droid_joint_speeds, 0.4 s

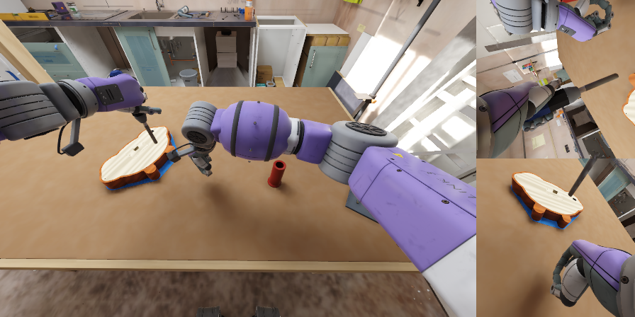R joints 101 7 -85 88 57 -80 41, 477 102 822, -23 -24 -94, 75 58 -32, 0, tips 17 40 106, 19 52 109, 6 45 63, -10 43 56. L joints 121 80 -95 124 23 -29 -9, 587 278 1037, 88 33 -34, -35 94 0, 0, tips 63 -97 79, 21 -37 82, 5 -33 71, -11 -31 64. Torso joints 378. Base. Head 0 50. Camera 180 0 1253, 64 0 -77, 0 -100 0

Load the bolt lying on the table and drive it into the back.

[0.00, 0.19, 0.06, 0.14, 0.23, 0.19, -0.74, 1.00, 0.000, 0.000, 0.000, 0.000, 0.000, 0.000, 0.000, 0.000, 0.000, 0.000, 0.000, 0.000, 0.00, 0.00, 0.00, 0.00, 0.00, 0.00, 0.00, 1.00, 0.000, 0.000, 0.000, 0.000, 0.000, 0.000, 0.000, 0.000, 0.000, 0.000, 0.000, 0.000, 0.000, 0.000, 0.000, 0.000, 0.00, 0.00]
